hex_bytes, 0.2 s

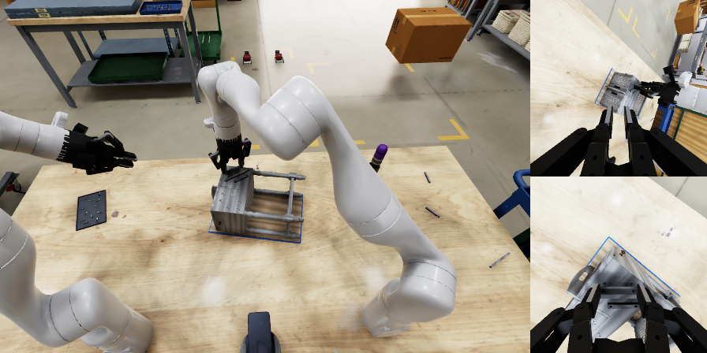R -106 653 583, 0 100 0, 85 0 53, 52. L -373 522 486, 62 71 34, 62 -71 34, 16. Camera 821, 0 77 63, 100 0 0

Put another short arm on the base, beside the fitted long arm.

8008008208008008007EB800800800800800800D00
